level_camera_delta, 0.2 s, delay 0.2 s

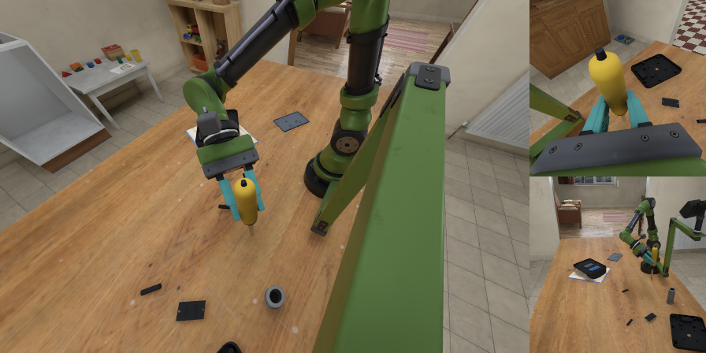R -31 288 139, 35 54 -77, -91 0 -42, 33. Camera 537, 0 81 59, 100 0 0

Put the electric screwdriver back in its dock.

R536500416499483500490
